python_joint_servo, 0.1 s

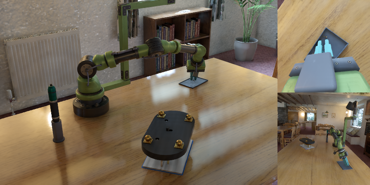R joints -56 73 51 53 -42 65 -77, 43 626 22, -41 28 -87, 57 82 0, 11. Camera 1268 -612 718, -74 52 -42, 58 81 -2
arm.servo_j([-0.983, 1.279, 0.898, 0.925, -0.733, 1.129, -1.352])
arm.gripper.move(0.011)

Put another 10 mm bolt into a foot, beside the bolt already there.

arm.servo_j([-0.980, 1.278, 0.898, 0.932, -0.733, 1.124, -1.349])
arm.gripper.move(0.000)
